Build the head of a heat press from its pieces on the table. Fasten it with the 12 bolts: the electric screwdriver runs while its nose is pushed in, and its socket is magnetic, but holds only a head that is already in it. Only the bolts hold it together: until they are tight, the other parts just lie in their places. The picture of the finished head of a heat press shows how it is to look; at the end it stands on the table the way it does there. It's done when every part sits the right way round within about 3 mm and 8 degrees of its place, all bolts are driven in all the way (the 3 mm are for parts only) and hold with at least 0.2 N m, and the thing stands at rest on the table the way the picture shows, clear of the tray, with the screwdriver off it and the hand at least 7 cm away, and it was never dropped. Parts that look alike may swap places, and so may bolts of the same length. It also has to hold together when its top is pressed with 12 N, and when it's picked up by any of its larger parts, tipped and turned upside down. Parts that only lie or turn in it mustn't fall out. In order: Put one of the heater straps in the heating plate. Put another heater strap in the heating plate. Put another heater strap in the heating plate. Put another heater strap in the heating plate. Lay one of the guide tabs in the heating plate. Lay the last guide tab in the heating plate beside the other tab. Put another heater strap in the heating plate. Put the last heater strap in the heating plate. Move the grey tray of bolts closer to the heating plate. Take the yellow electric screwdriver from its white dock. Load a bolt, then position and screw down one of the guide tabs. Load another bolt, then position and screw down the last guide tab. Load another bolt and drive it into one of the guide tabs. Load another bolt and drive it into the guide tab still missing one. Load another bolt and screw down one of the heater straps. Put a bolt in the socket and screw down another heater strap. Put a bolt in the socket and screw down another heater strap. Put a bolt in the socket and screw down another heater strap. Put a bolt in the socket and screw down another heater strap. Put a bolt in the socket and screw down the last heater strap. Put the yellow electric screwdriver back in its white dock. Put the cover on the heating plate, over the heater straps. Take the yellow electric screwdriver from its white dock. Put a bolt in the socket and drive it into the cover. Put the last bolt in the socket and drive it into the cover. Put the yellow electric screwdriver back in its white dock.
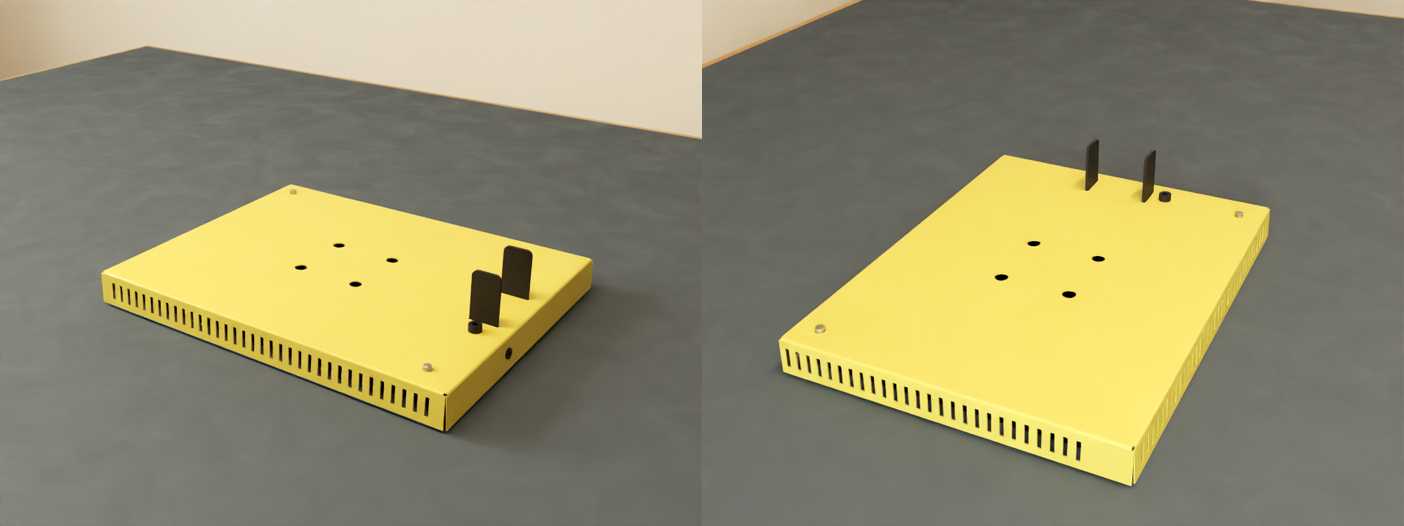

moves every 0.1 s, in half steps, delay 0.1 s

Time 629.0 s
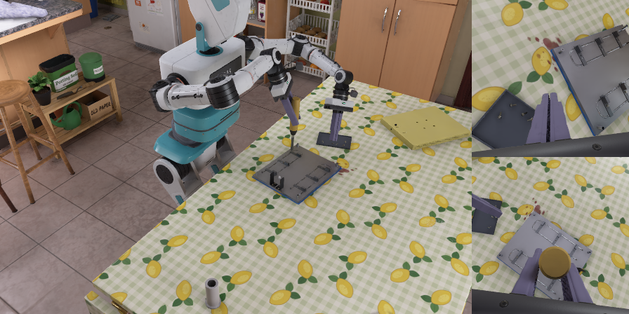C537 R553726599539591487469500405031e487663543 L597775635484585451421459455002e567708730

R501508498500502500500 L450498465505446548500
L450498465505448548500
R500498500 L450494465507448549500
L449492466509448550500e504498495
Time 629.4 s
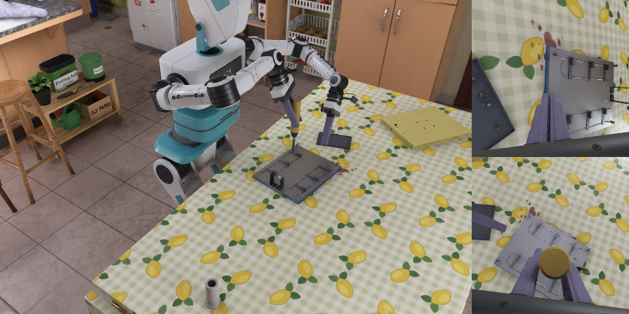C537 R554728598538591485464500407031e487664544 L586774627476580445464440428002e567710729

L450494465510450551500
L451494463510450551500
L451494463511452553500
L455492464513454554500
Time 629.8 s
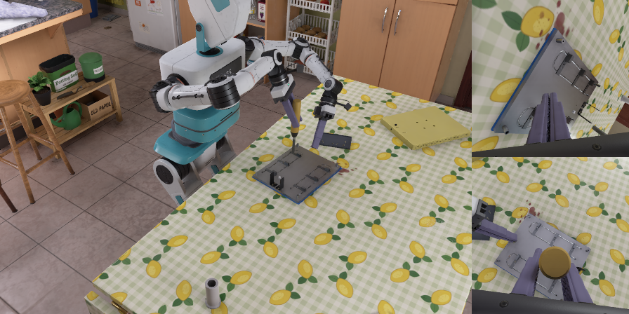C537 R554728597538591486464500407031e487664544 L575773619469574440518443420002e568710728

L454494466513454554500
L452496465516456553500
L450496465518458554500
L451494463515462550500
